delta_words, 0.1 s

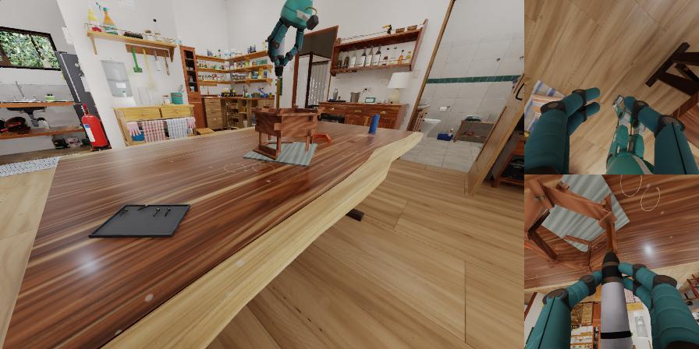R 57 -96 643, -32 84 43, -83 -3 -55, 20, tips 0 -19 145, 12 17 146, -12 18 146. L -597 -54 -229, 0 100 0, 21 0 98, 33, tips 0 26 146, 12 -24 147, -12 -24 146. Base. Head -44 25. Camera 237, 0 42 91, 100 0 0

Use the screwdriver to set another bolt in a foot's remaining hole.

R down 4 tipaway 0 close 15t500525489i500482493m500476489 L up 1 tipaway 0 close 1t500500500i500500500m500500500
